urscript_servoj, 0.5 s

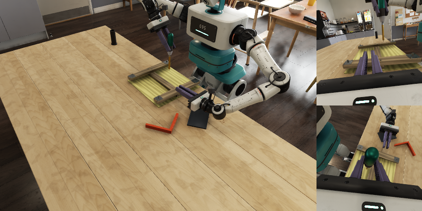R joints 119 46 -98 112 -43 63 140, 362 -25 231, -11 62 -78, 98 19 1, 32. L joints 61 67 -88 93 0 60 -118, 438 149 86, 7 -100 -3, -100 -7 -1, 13. Torso joints 224. Base. Camera 1138 889 839, -46 -61 -65, -80 60 -1
servoj([2.0825, 0.7963, -1.7057, 1.9558, -0.7491, 1.1015, 2.4476]) # right
rq_move(191) # right
servoj([1.0595, 1.1743, -1.5377, 1.6242, -0.0025, 1.0434, -2.0526]) # left
rq_move(229) # left
set_torso([0.224])
set_base([0.000, 0.000, 0.0000])

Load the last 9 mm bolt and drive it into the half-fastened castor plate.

servoj([2.0767, 1.1515, -1.6830, 2.1595, -0.7153, 1.2696, 2.3089]) # right
rq_move(255) # right
set_base([0.000, 0.000, 0.0001])
